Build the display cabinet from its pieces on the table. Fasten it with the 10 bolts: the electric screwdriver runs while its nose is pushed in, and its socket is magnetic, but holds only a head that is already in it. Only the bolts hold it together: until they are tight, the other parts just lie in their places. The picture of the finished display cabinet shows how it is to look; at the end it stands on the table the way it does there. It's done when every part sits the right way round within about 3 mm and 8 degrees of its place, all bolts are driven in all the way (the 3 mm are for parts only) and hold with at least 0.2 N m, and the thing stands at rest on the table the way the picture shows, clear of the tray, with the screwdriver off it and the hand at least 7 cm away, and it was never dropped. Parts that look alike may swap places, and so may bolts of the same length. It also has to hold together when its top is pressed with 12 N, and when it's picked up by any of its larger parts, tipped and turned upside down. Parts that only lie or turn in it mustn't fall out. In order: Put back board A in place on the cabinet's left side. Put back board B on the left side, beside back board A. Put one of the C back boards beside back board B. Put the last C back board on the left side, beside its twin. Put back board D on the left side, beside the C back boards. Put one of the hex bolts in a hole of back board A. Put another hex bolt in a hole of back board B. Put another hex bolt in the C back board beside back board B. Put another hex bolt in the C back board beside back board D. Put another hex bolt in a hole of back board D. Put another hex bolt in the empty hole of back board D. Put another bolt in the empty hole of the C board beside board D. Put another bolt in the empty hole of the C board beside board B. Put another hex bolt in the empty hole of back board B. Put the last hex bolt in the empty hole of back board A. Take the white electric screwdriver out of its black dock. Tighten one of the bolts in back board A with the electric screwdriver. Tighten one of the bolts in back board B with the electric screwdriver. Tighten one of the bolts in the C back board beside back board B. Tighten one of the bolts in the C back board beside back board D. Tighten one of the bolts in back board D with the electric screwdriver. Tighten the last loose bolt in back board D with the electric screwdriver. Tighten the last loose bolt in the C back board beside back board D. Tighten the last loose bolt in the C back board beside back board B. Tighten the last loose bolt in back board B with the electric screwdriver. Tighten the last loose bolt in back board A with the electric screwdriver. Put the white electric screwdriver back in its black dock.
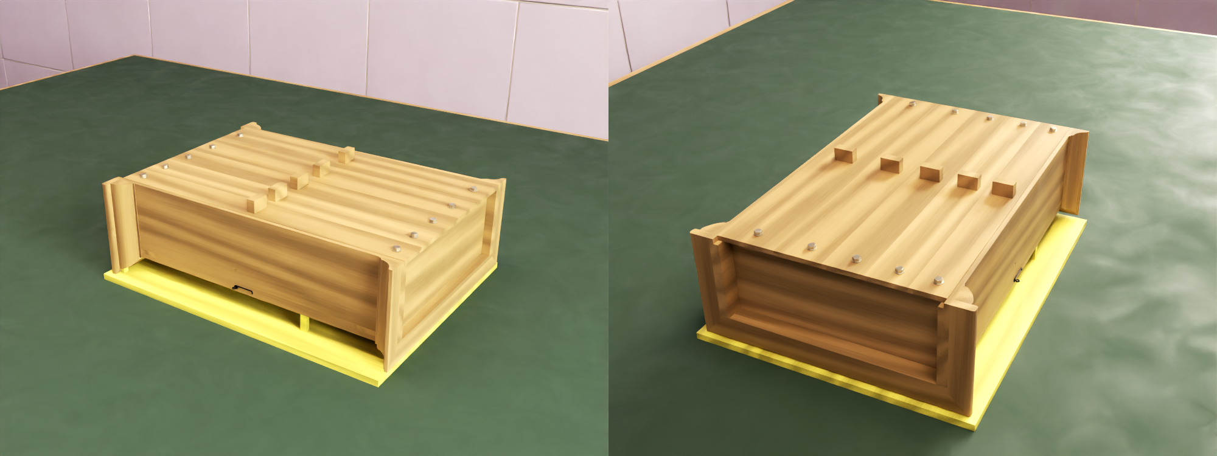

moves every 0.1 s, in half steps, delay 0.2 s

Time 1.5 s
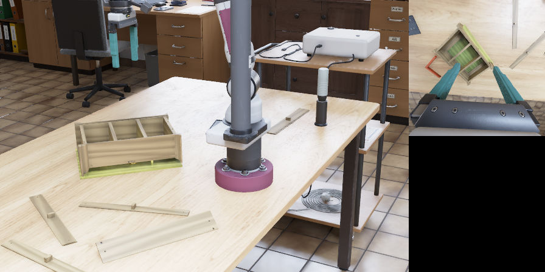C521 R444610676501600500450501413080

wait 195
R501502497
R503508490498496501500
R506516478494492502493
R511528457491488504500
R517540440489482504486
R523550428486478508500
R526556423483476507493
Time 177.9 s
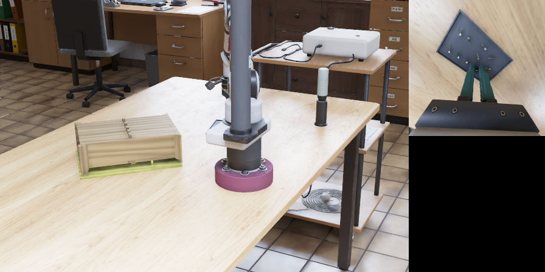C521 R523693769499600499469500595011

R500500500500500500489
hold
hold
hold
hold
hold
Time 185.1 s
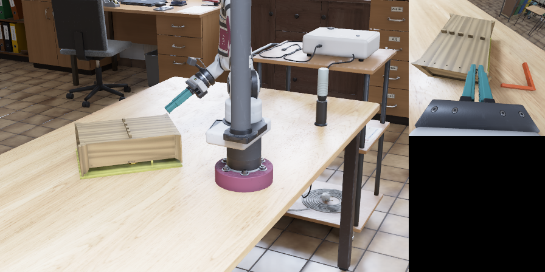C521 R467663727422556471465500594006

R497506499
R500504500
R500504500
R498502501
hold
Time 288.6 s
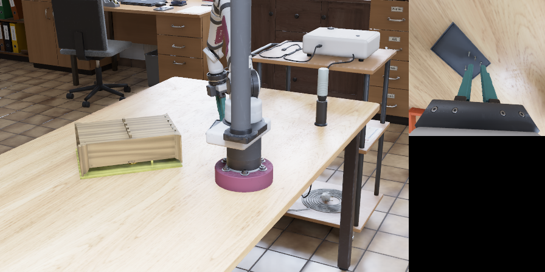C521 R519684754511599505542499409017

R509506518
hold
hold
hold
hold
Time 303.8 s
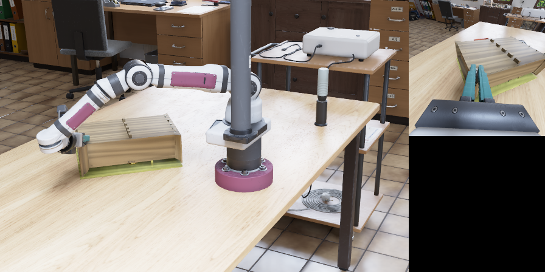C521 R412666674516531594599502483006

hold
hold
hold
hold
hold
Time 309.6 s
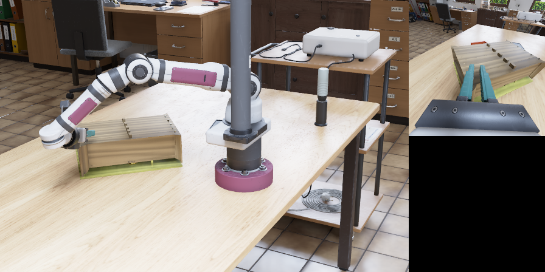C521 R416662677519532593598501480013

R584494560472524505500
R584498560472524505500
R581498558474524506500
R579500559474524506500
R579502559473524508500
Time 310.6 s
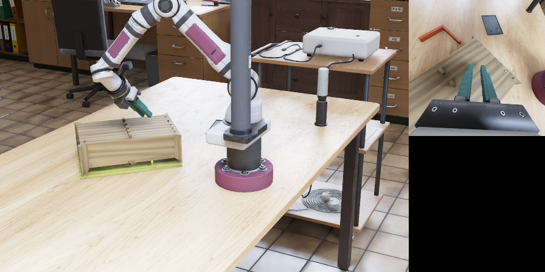C521 R457660708542572555583493445018

R577512558480522514500
R575520559480520514500
R574528557482520514500
R576536556482520514500
R574540557482520515500
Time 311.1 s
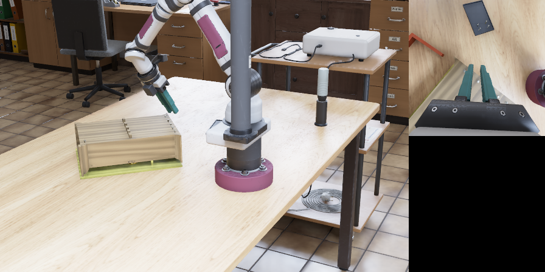C521 R480664725540588527571489430016

R577540558485520517500
R577540558487518516500
R574538557487518516500
R574538557486518518500
R571538556488518518500
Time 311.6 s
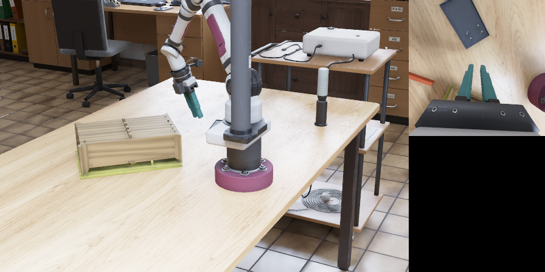C521 R498674738530595507560487421016

R568538553490518517500
R565538550490518517500
R558534544491514516500
R540524531495510510500
R526514522498506505500
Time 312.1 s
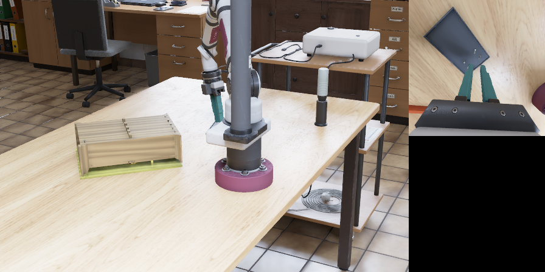C521 R516684751514599490548484414016

R513506512
hold
hold
hold
hold
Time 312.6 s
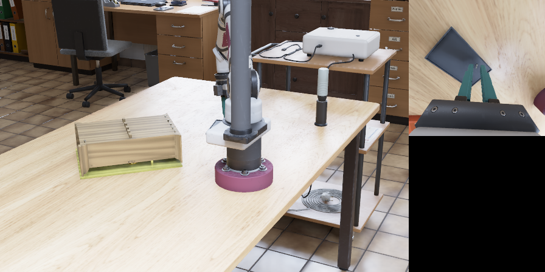C521 R522687756507599486544484412016

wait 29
R500500500500500500496
R500504500
R501510497500498500500
R501518497500494500500
R501522497500494500500
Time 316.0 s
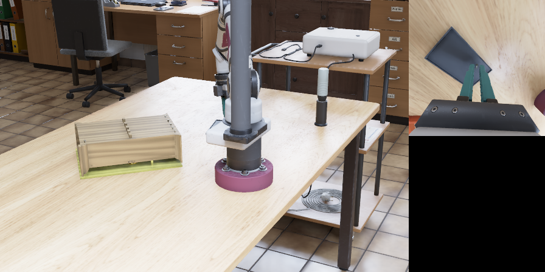C521 R522688756508599486544484412012

R502518499500496500500
R502512499
R501508502
R500504500
R500502500
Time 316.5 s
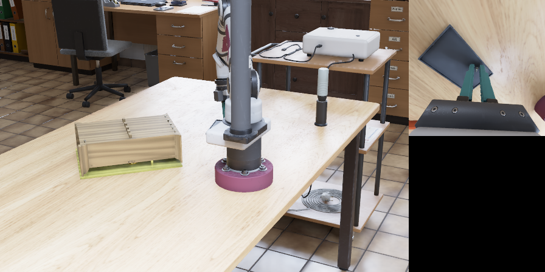C521 R522692756508599486547484413012

R500502500500500500495
hold
hold
hold
hold
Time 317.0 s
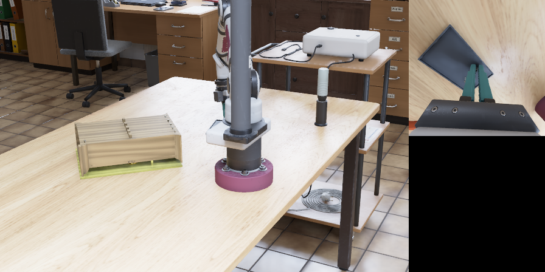C521 R522692756508599486547484413006

R500502500500498500497
hold
R498502501
R496500501
R493500503
R491500506
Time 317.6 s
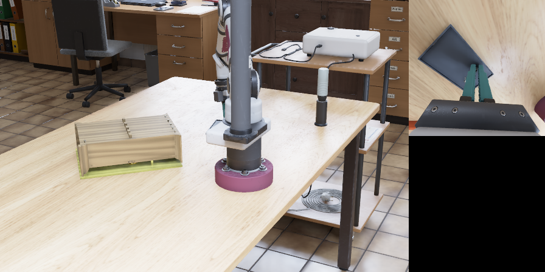C521 R522692756508599486548484414006

R493500503
R496500501500502500506
hold
hold
hold
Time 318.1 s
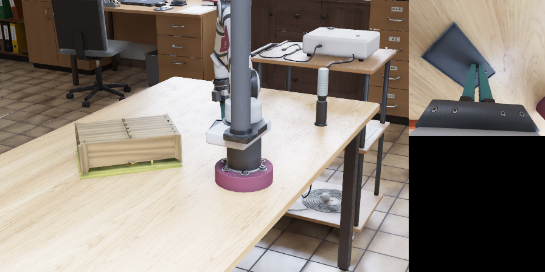C521 R520692757508599487548484414006

R500500500
R500494500503500501500
R501488502506500504503
R503486501512500508500
R505486502516500509500
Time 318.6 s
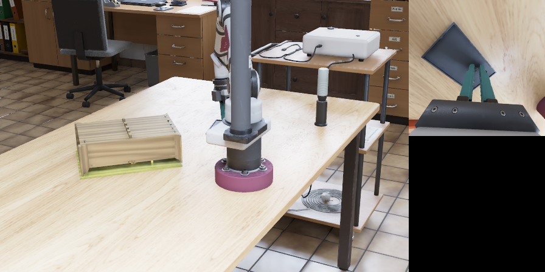C521 R520692757508599487547485413012

R503488503516500509500
R503492501514500508500
hold
R500500500502500499505
hold
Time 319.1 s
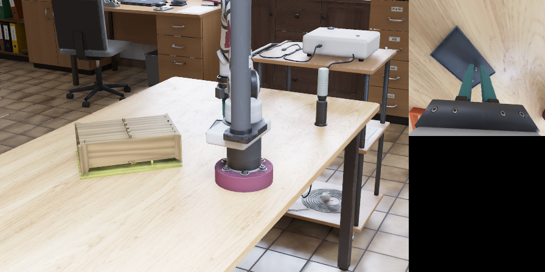C521 R521689757501600500548500412015

hold
R500500500498500501497
hold
hold
hold
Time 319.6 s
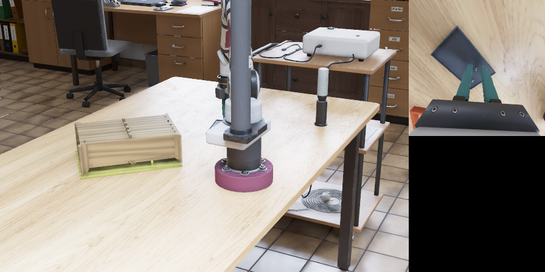C521 R521689757501600500548500412020

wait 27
R500504500500500500496
R498512501500502500500
R498516501500504500500
R498518501
R500516500502502499500
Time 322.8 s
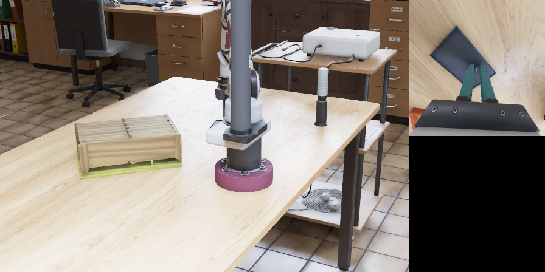C521 R521691757500600500547500412013

R500510500
hold
hold
R500502500501500502487
hold
R500502500500500500500
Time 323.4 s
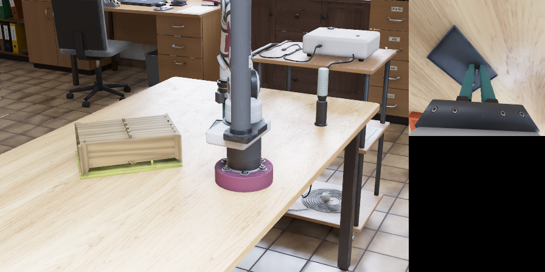C521 R521693757501600500546500411013

hold
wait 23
R500500500
R500496500
R497490497
R487478490501496497500
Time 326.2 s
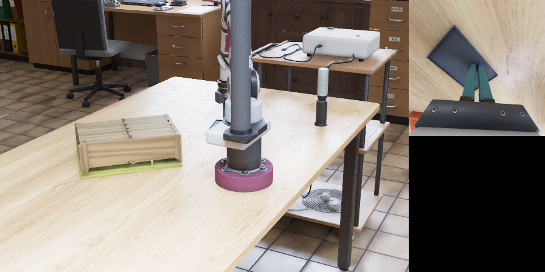C521 R521693757500600501546500411006

R477468479502492493500
R461460466505490490500
R446458455506486489500
R436456448508484486500
R431454445508484486500
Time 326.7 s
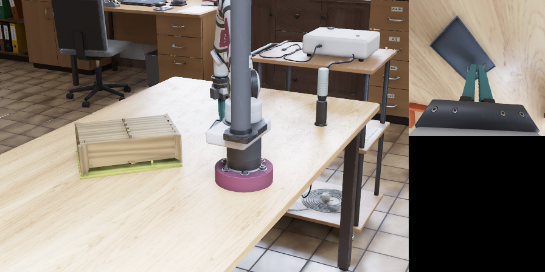C521 R516687753505600504550501414006

R431454444508484486500
R428454442508484486500
R429454444509482486500
R431456445510482487500
R431458444510484487500
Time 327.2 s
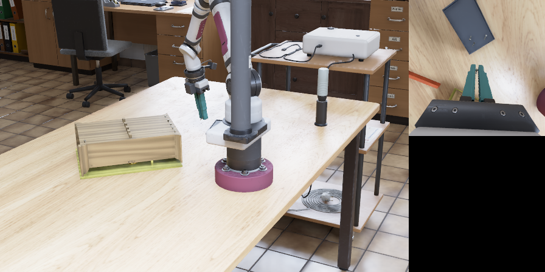C521 R498674739517597515563501422006

R429460444510484487500
R429464444510482487500
R429470446511482489500
R426478443513482489500
R425486439513482489500
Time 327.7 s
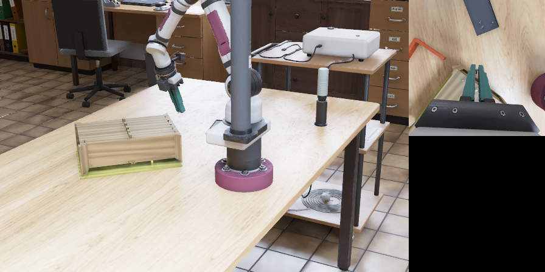C521 R480663724525592530575501434006

R422492438515482488500
R420496439515482490500
R419498437516480492500
R419498437516480492500
R418500438516480492500
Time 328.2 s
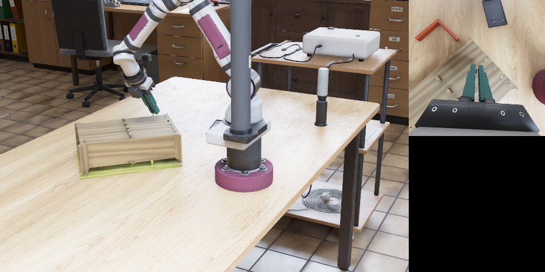C521 R460659709529583547585501447006

R418502438516480492500
R418506438519480493500
R417508436519480493500
R419510437519480495500
R425514439519480495500
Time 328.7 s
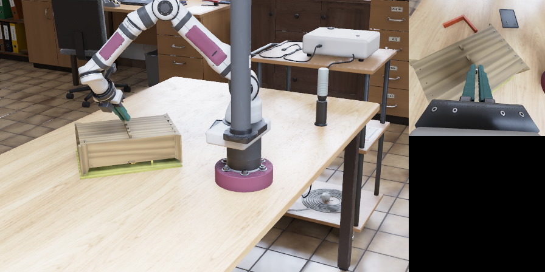C521 R438658692525572565593501463006

R428514442517480495500
R437512449516482496500
R453510463512486497500
R470506478506492500500
R486502491503496501500
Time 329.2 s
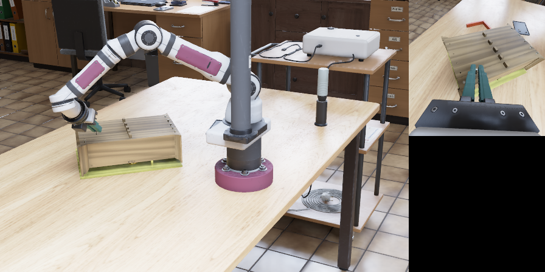C521 R419661677517558580598500479006

hold
hold
hold
hold
hold
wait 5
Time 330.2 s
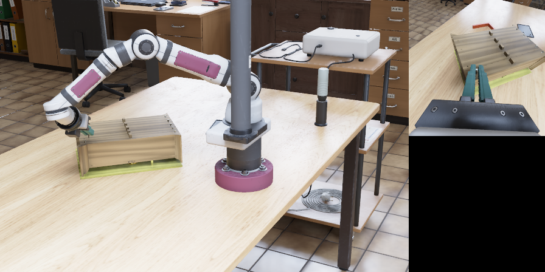C521 R415662674514556582599501483006

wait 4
R497502503
R491502514
R484504526
R480506531
R481508529
R485512523500498500500
R489512515
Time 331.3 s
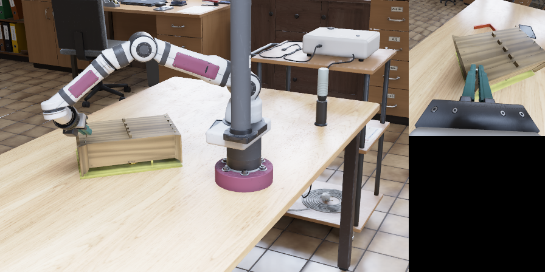C521 R412663679514556582598500483006

R492510507
R497508503
hold
R501502502
hold
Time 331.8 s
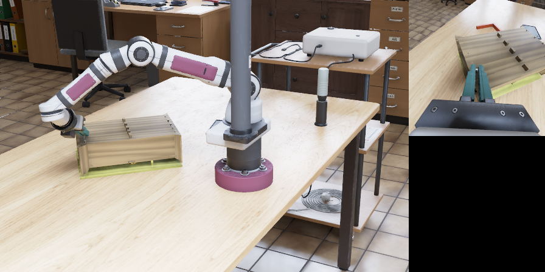C521 R410665682513556582599500484006

R501502502502500499500
R501502502
R501502502504500500500
R501502502508500499500
R501500502510500498500
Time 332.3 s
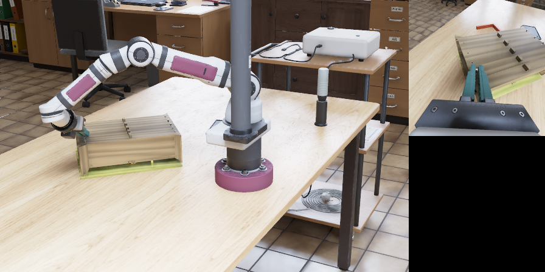C521 R410665682514555582599500484006

R500500500512500497500
R500502500512500497500
R500502500510500498500
R500500500510500498500
R500500500510500498500
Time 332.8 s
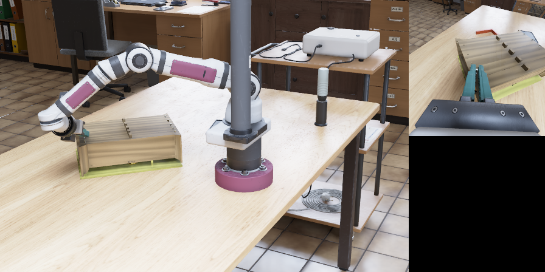C521 R410665682514547587599500484006

R500502500510500498500
R500502500512500497500
R500502500512500497500
R500502500510500498500
R500500500510500498500
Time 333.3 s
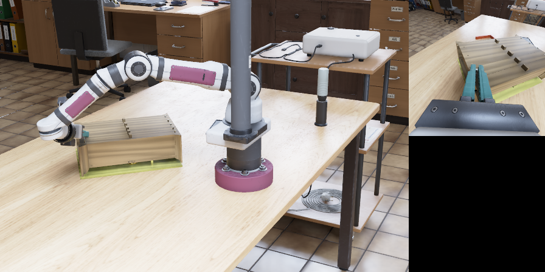C521 R410665681515539591599500483006

R500500500510500498500
R500500500510500498500
R500500500508500499500
R500500500506500500500
hold
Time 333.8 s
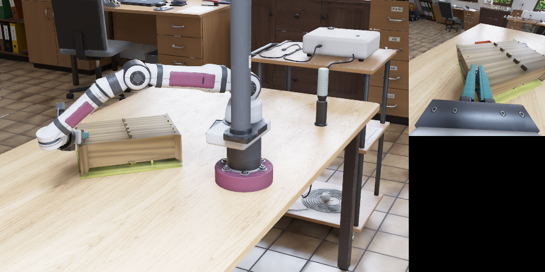C521 R410665681516530594599500483006

R501500502502500499500
hold
hold
hold
R501500502500500500515
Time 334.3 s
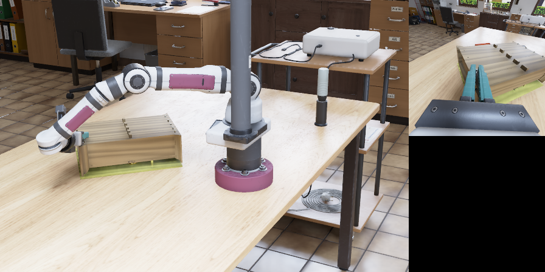C521 R410665681516527595599500483006

R501500502500500500507
hold
hold
hold
hold
